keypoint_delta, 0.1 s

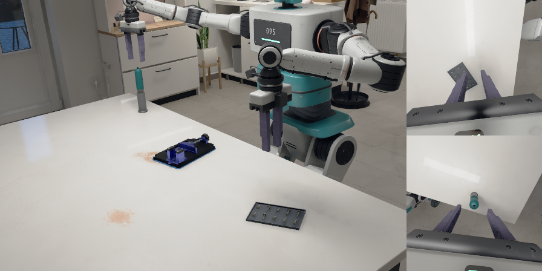R -336 440 2039, 0 100 0, -73 0 69, 75. L 164 526 1170, 1 100 0, 73 0 68, 38. Base. Camera 703, -2 38 92, 100 6 0

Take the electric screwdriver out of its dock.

R500500500 L500500500 B500500500
